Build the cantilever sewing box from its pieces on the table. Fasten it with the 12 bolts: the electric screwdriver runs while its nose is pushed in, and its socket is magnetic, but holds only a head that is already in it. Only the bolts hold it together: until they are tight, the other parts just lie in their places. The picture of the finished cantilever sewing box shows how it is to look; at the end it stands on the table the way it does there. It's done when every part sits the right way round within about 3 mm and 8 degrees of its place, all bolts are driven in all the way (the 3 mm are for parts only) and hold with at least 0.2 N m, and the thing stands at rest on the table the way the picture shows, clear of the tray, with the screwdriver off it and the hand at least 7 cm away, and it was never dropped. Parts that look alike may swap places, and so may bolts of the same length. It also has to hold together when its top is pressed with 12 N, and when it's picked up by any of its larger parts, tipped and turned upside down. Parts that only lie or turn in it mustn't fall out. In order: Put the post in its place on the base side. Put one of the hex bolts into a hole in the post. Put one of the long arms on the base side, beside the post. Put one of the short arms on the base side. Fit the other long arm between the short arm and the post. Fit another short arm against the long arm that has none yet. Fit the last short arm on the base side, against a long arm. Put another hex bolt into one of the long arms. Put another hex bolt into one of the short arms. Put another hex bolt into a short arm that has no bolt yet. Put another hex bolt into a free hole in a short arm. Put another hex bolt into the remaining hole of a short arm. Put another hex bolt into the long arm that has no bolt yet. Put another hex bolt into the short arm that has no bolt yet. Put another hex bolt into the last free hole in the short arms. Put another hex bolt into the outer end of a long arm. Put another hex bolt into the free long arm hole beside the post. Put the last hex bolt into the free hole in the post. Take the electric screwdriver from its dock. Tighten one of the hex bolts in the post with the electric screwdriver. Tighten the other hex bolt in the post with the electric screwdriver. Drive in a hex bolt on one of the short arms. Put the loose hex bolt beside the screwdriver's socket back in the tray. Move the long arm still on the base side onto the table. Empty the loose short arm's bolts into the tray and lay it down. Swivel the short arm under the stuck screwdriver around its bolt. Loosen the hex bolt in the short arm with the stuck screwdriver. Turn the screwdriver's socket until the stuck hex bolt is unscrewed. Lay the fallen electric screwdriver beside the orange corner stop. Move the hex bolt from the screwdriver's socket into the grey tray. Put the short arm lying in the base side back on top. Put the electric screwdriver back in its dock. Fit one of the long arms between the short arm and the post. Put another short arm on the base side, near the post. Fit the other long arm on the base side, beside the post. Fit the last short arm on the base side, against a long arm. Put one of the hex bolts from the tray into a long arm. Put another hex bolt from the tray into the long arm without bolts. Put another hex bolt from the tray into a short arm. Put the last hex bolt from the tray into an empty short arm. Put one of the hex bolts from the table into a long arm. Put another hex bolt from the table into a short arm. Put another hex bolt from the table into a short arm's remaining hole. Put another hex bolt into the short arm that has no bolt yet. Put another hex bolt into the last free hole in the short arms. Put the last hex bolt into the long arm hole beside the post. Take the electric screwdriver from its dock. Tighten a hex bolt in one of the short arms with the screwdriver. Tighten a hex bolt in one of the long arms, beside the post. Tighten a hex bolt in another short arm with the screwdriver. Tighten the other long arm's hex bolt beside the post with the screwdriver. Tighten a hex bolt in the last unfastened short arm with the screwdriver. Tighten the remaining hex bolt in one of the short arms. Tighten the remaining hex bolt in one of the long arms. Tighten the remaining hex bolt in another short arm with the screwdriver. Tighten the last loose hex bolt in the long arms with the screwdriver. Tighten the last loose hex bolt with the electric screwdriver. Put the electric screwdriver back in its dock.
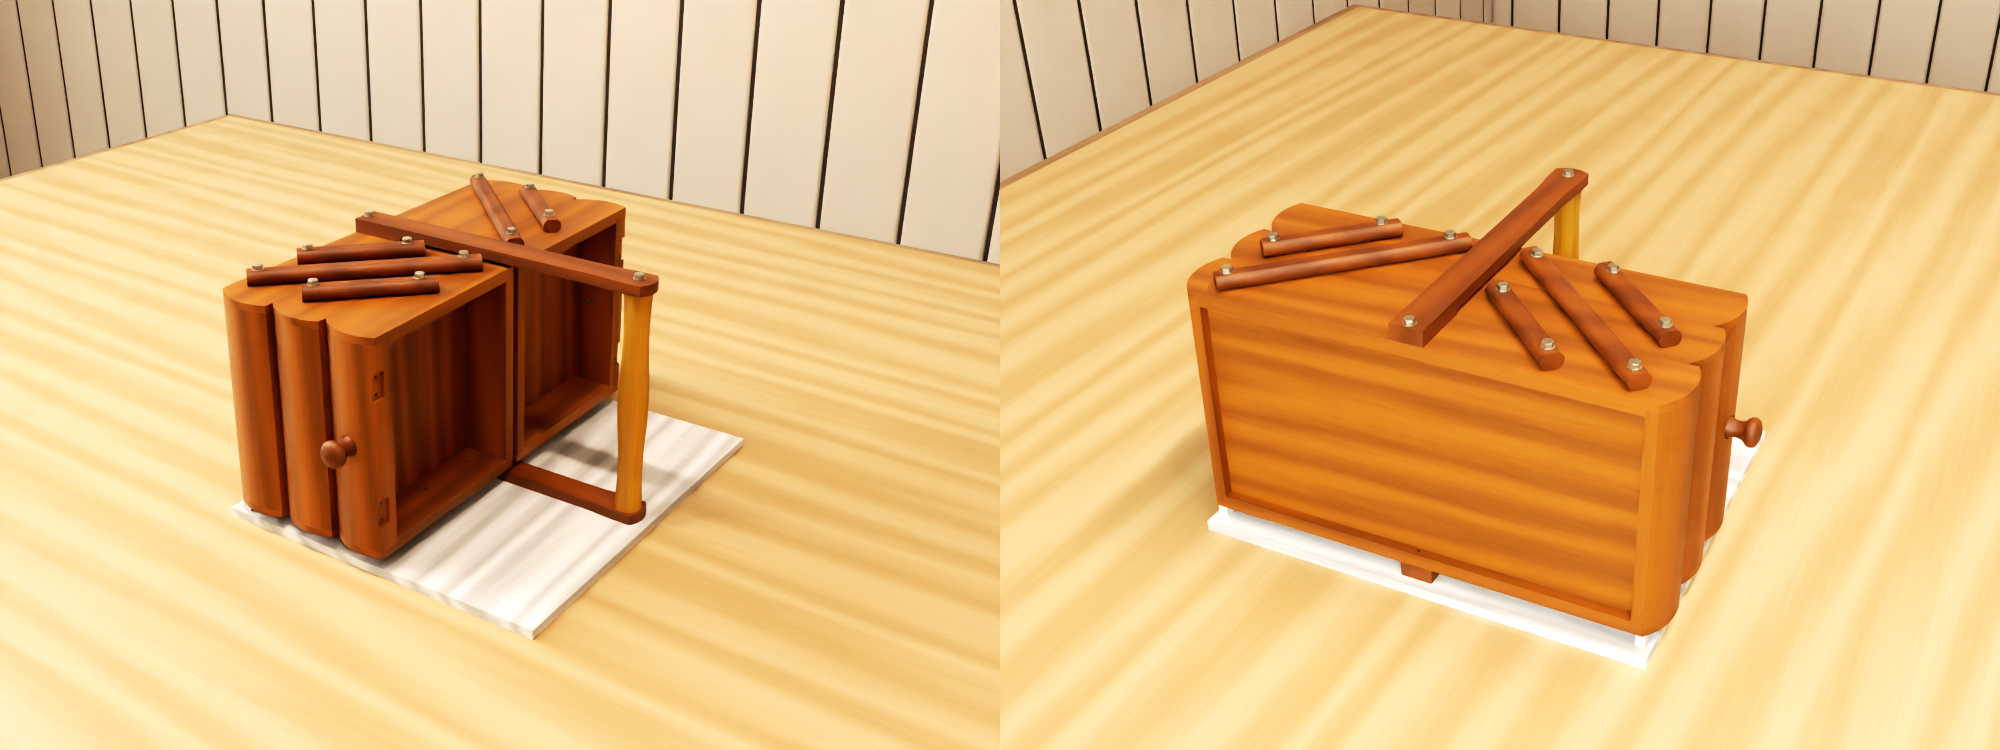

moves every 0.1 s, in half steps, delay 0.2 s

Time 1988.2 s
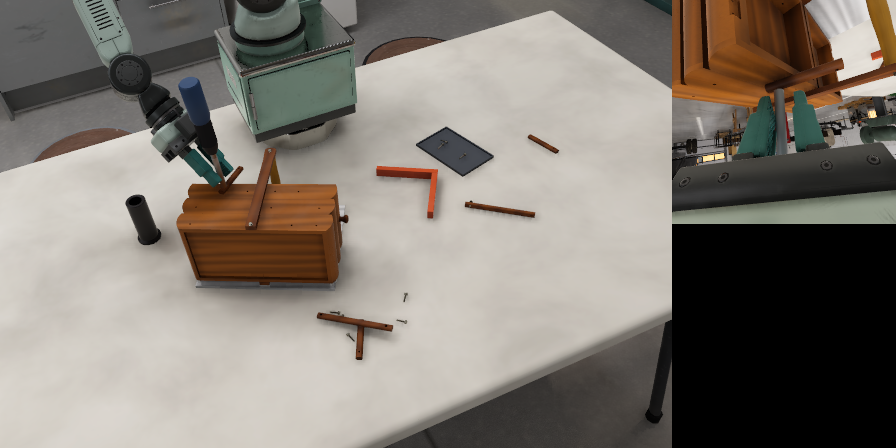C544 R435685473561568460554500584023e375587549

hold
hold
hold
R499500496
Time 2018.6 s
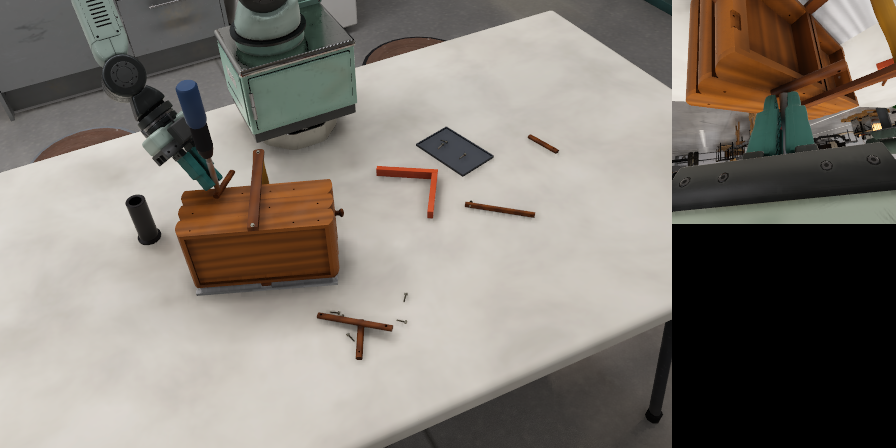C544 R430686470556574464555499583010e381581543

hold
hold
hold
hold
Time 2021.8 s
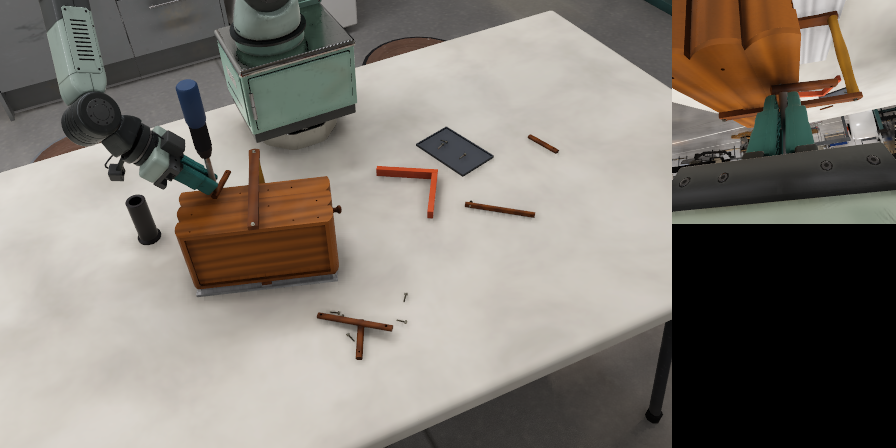C544 R430686469566574514480499598010e383591525

hold
R504500502499498499500
hold
hold
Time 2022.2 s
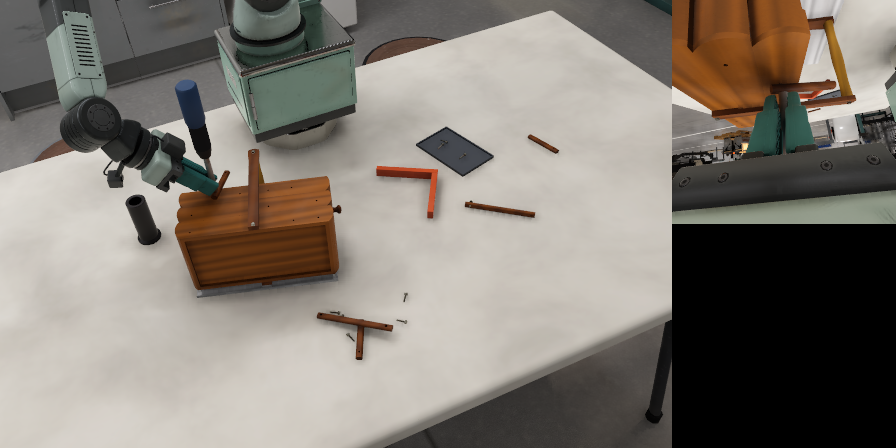C544 R430686469565574518475499597011e384592523

hold
hold
hold
hold
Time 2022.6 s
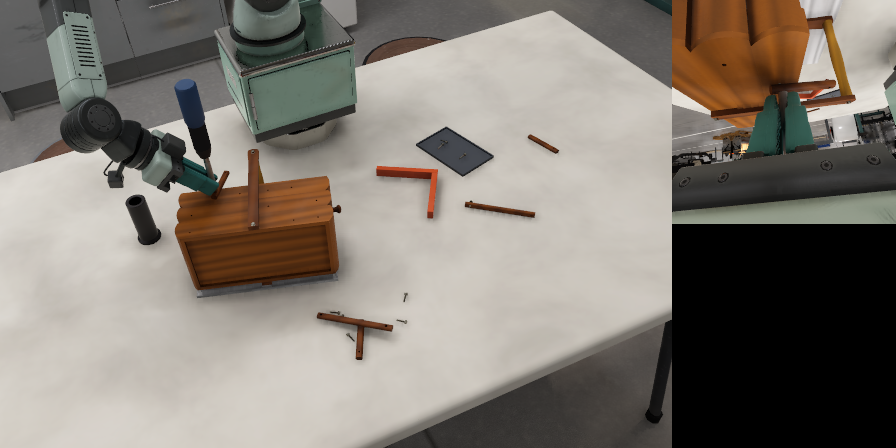C544 R430686469564574518474498597010e384592523

R501500501496496498500
R501500501496486498500
R503500500497476500500
R504500502499472499500
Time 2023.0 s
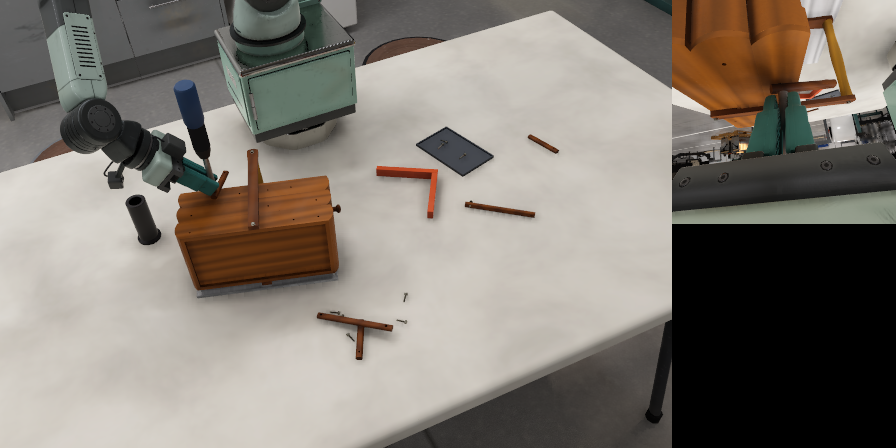C544 R430686469564574521470499595011e384593522

R504500502497472497500
R503500500496472498500
R503500500496470498500
R503500500497472497500
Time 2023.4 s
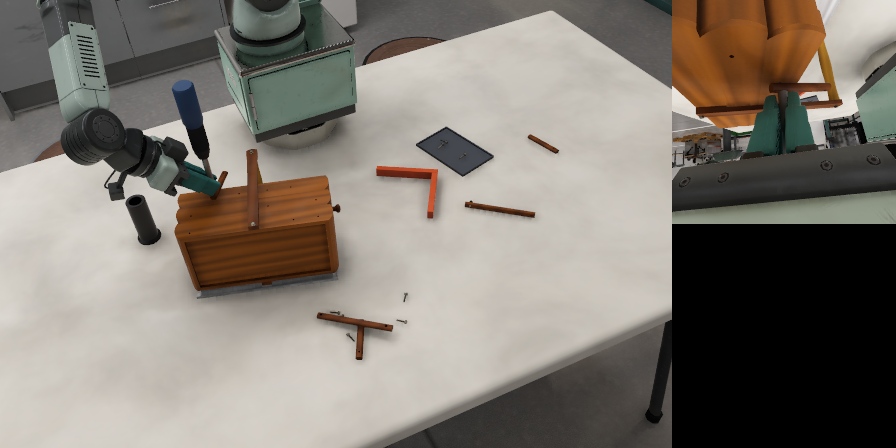C544 R431686469558574534451498587010e387596516

R503500500497476497500
R503500500496486498500
hold
R503500500
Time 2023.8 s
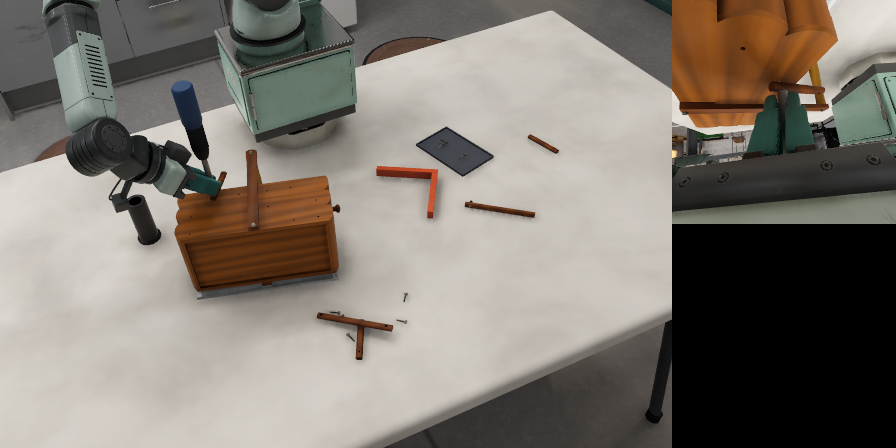C544 R431686469552574543438498578010e390598512

hold
hold
hold
hold
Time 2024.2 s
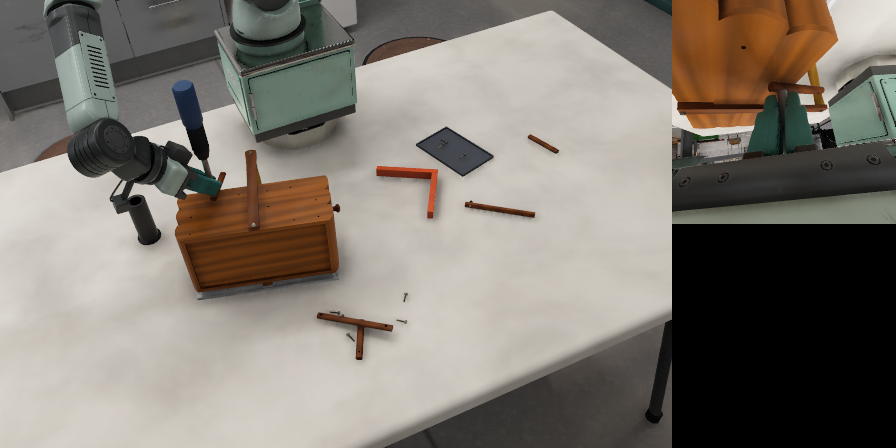C544 R431685469551574543437498578010e390598511

hold
hold
hold
hold
